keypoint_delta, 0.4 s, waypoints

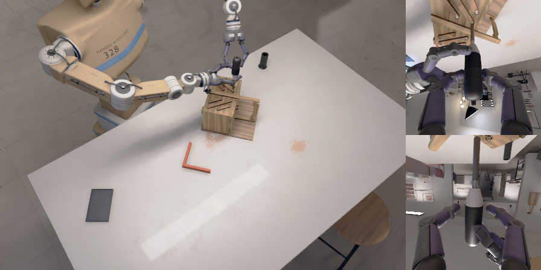R 145 1078 1037, 86 19 47, -48 0 88, 50, tips 0 -34 146, 0 33 146. L 148 1042 1045, 10 77 -63, 98 1 18, 28, tips 0 22 145, 0 -23 146. Base. Camera 2135, 0 84 55, 100 0 0

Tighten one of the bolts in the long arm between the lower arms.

R501504500502501496498501504t500500500i500500500 L501504501484499497514500502t500473488i500540478 B500500500
